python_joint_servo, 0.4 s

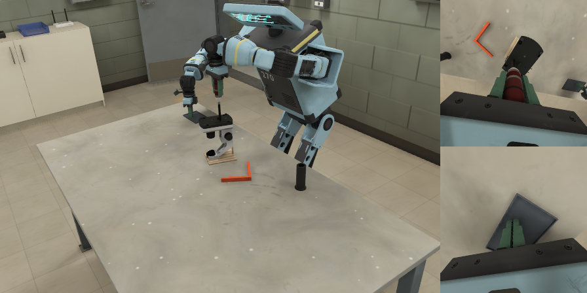R joints 69 79 -72 111 72 -68 79, 379 -438 15, 0 0 -100, -71 -70 -1, 2. L joints 132 23 -88 90 -74 99 -112, 501 89 347, 0 0 -100, 1 -100 0, 31. Torso joints 427. Base. Camera 1371 1522 983, -45 -75 -48, -84 54 -6
right.servo_j([1.203, 1.383, -1.249, 1.942, 1.259, -1.195, 1.386])
right.gripper.move(0.002)
left.servo_j([2.312, 0.409, -1.544, 1.562, -1.283, 1.725, -1.954])
left.gripper.move(0.031)
torso.move(0.427)
base.move(0.000, 0.000, 0.000)

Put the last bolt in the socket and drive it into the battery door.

right.servo_j([1.230, 1.407, -1.227, 1.974, 1.276, -1.217, 1.389])
right.gripper.move(0.003)
left.servo_j([2.246, 0.397, -1.379, 1.554, -1.358, 1.846, -1.926])
left.gripper.move(0.021)
torso.move(0.415)
